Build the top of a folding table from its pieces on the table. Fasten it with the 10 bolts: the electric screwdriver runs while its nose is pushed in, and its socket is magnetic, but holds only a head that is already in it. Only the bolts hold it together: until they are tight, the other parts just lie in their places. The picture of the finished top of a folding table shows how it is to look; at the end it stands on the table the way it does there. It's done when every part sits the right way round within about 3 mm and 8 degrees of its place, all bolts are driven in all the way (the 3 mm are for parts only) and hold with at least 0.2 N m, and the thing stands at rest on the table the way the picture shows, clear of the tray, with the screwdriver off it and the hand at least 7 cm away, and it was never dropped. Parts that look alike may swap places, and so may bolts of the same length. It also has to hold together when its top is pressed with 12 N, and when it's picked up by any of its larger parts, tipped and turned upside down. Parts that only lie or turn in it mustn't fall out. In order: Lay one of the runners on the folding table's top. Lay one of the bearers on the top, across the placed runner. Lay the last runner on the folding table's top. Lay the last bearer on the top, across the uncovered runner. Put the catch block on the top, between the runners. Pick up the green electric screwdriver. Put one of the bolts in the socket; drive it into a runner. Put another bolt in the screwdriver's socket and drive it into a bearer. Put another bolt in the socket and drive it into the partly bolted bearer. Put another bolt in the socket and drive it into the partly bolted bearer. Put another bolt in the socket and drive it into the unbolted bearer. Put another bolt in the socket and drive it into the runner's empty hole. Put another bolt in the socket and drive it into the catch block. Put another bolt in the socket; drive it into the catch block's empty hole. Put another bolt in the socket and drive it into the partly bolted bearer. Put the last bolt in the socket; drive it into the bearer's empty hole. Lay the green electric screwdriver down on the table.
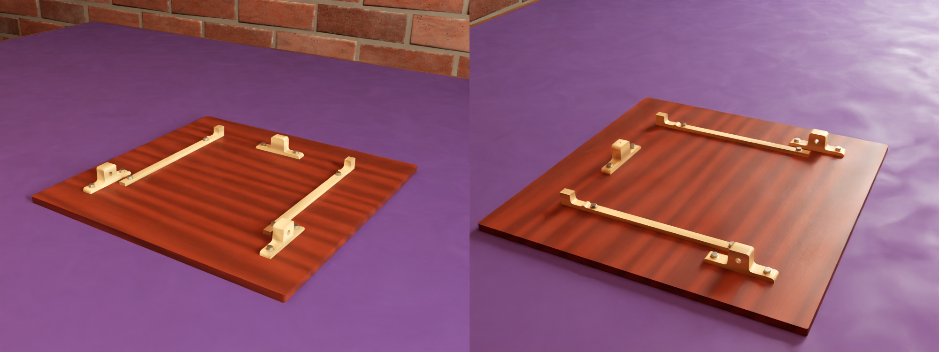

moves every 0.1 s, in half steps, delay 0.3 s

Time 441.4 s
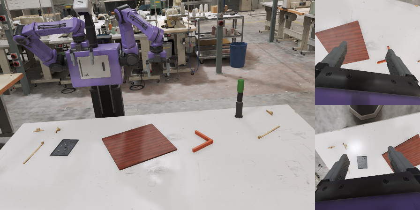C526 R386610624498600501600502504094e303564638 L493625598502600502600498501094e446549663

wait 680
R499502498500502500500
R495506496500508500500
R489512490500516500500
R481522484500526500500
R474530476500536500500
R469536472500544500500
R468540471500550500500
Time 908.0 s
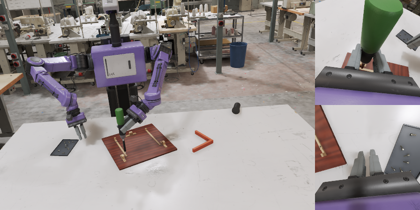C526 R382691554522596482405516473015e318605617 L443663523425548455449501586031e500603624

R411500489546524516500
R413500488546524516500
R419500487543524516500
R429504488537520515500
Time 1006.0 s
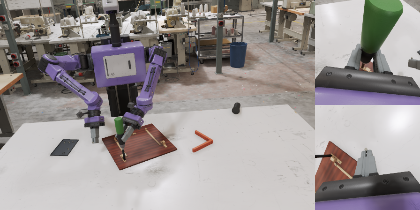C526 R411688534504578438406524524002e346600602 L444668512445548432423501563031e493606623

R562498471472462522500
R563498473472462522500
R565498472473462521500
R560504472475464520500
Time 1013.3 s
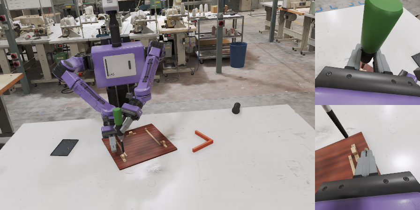C526 R431695524519558421403500477002e365608597 L444656512446548430421500561031e490596626

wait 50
R499486503 L499486503
R500470504498498501500 L498472508500504500500
R497458521494490499500 L488458526500512500500
R494456544489478497500e452464511 L474452549500522500500
R490462567485468495500 L462448571498534501500
R488470583481460493500 L453448588500542500500
R489478585483460492500 L450448597500546500500
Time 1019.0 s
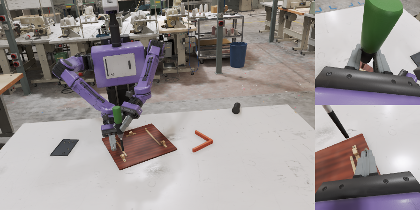C526 R431690526522556420404499473002e362604598 L443651514443548433424500565031e491591627

R489482577483464492500 L445448600501546502500
R492484564487470494500 L447450597501546502500
R495488548490478495500 L452456589501542502500
R498492532 L461476574500536500500
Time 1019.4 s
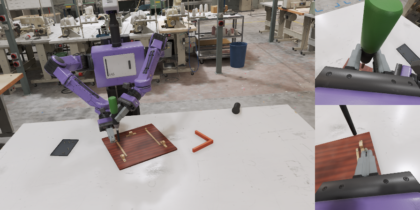C526 R429686538540548422411499454002e349602601 L435644528430548447440501580031e496583632

R499496517 L470502558500528500500
L481520538
R499500503500498500500 L489528521
L495522510
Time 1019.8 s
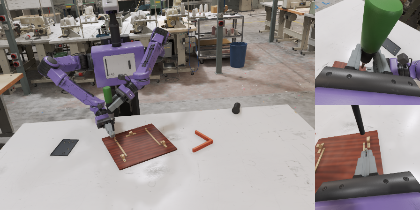C526 R428684544548543424416499446002e343603602 L429639539421548461456500590031e498579635

hold
hold
hold
R501498502
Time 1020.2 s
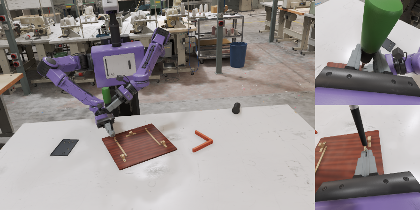C526 R428684544549543424416499445002e342603602 L427643543419548465461500592031e499580634

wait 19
L501498502
L503502501
L503506501
L502506499
L502504499
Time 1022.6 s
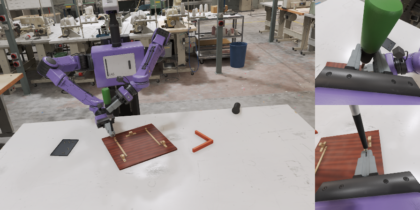C526 R428684544549543424416499445002e342603602 L427644543419548465461500592031e499581634

L502504499
L500506500
L501506502
R500498500 L501506502
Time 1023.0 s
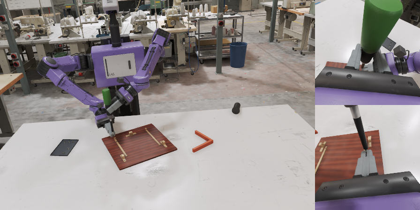C526 R428684544549543424416499445002e342603602 L427645543419548465461500592031e499581633

hold
hold
L501502502
hold
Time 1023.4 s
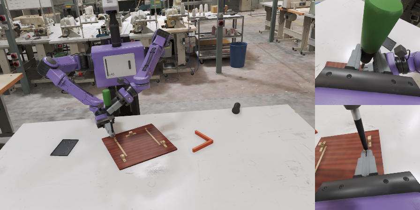C526 R428684544549544425416499445002e342603602 L427645543419548465461500592031e499582633

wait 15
L500502504
hold
L500502507
hold
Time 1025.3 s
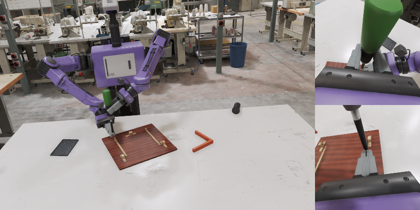C526 R428684544549544425416499445002e342603602 L427645543419547465460500592031e499582633

hold
hold
hold
hold
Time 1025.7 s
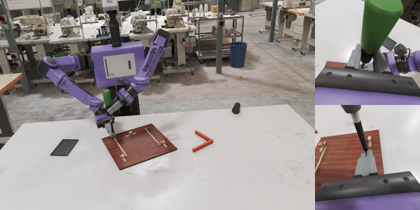C526 R428684544549543424416499445002e342603602 L427646543419547465460501592031e500582633

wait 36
R500498500500500500514
R500498500500500500511
R499502503500500500500 L500496500
hold
R498502504
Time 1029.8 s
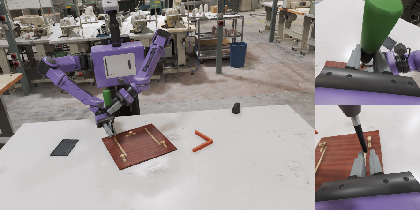C526 R429684544549543424417499445013e342603603 L427646544419548465461500592031e499582633

R491508515 L501494502
R483514525499498503500 L501488502
R472518531496488509500 L501474502
R464516529494478518500 L508464502
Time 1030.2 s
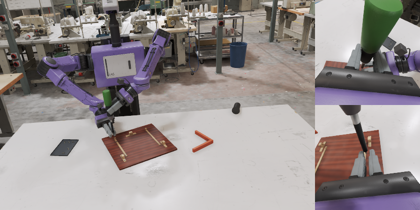C526 R428684544549543424416499445013e342603603 L427646543419548465461500592031e499582633

R461510524491470524500 L536470501500492500500
R459506518490466530500 L571484501500484500500
R460504515488464531500 L603504499500476500500
R461502513490462532500 L625516500499472503500
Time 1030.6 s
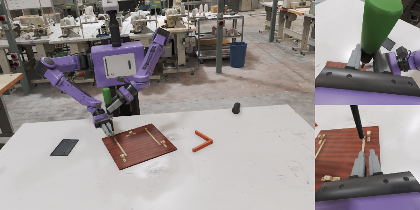C526 R423687549552545428422491438013e337603605 L429642543420548465460500592031e500579635

R460502511490460532500e474468526 L636526503499470503500
R460502511490460532500 L639530503500468500500
R459504509490462532500 L639530503500468500500e570500537
R459504509490462532503 L636530503500466500500
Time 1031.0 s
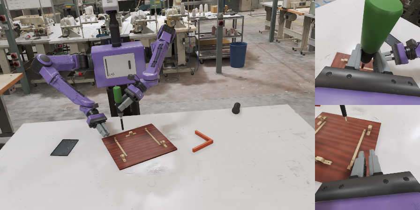C526 R416687550558551437441473424013e331599609 L449644543426547452446500584031e510577639

R458504508490462532500 L635532501500468500500
R459502509490462532496 L629536500500468500500
R459504509490462532500 L612540499502472499500
R457504510490462532500 L591546498502478499500
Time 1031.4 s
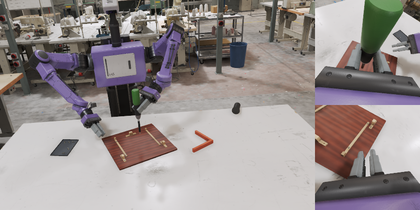C526 R410687551561558446464460416016e328594612 L470649543436547440432500573031e522578645

R454506510490462532500 L561552500500484500500
R453504508490462532500 L538556500
R454504510490460532500 L520552502
R457504510491462531500 L510542501500498500500
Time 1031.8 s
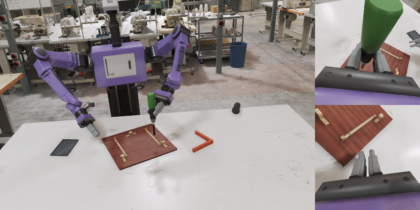C526 R404688552560565454486452414012e326591616 L483656543443548434424500565031e529582648

R456502509490462532500 L504528502
R454502510490462532503
R453502508490462532500
R454502510490462532496
